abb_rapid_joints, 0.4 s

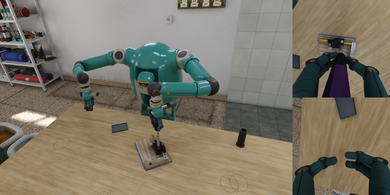R joints 40 76 -26 121 83 -97 29, 369 -331 161, 0 0 -100, 94 34 0, 17, tips 0 -18 130, 12 16 130, -12 16 130. L joints 77 56 -52 100 86 -101 -77, 471 192 211, -2 0 -100, 71 70 -1, 16, tips 0 16 145, 12 -15 146, -12 -19 146. Torso joints 476. Base. Camera 1220 502 906, -77 -37 -53, -38 92 -9
T_ROB_R: MoveAbsJ [40.4,76.4,-26.4,121.3,82.8,-97.4,28.9], vmax, fine, tool0;
T_ROB_R: g_MoveTo 16.7;
T_ROB_R: Set_thumb [0.0,-17.7,129.8];
T_ROB_R: Set_index [11.5,16.1,130.3];
T_ROB_R: Set_middle [-11.5,16.2,130.5];
T_ROB_L: MoveAbsJ [76.9,56.1,-52.4,100.1,86.1,-100.8,-76.9], vmax, fine, tool0;
T_ROB_L: g_MoveTo 16.4;
T_ROB_L: Set_thumb [0.0,16.4,144.6];
T_ROB_L: Set_index [11.5,-15.3,146.3];
T_ROB_L: Set_middle [-11.5,-18.8,146.0];
Set_torso [476.4];
Set_base [0.0,0.0,0.0];

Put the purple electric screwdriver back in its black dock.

T_ROB_R: MoveAbsJ [40.5,76.5,-26.4,121.3,82.9,-97.4,28.9], vmax, fine, tool0;
T_ROB_R: Set_thumb [0.0,-17.6,129.8];
T_ROB_R: Set_index [11.5,16.2,130.3];
T_ROB_R: Set_middle [-11.5,16.3,130.4];
T_ROB_L: MoveAbsJ [76.7,56.0,-52.6,100.1,85.9,-100.6,-76.9], vmax, fine, tool0;
T_ROB_L: g_MoveTo 1.2;
T_ROB_L: Set_thumb [0.0,-12.7,129.5];
T_ROB_L: Set_index [11.5,8.9,134.7];
T_ROB_L: Set_middle [-11.5,5.4,135.6];
